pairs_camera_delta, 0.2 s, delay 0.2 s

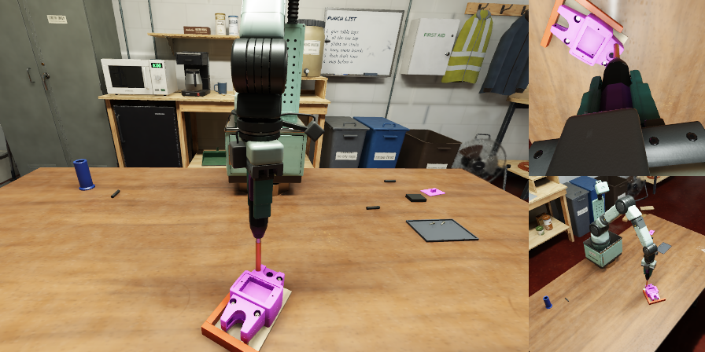R -10 50 457, -2 91 41, -29 -40 87, 32. Camera 1187, 3 -91 -41

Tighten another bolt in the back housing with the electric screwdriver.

position x=+0 y=+4 z=+2 rotation rx=+0.1 ry=+0.0 rz=+0.0 grip=-32
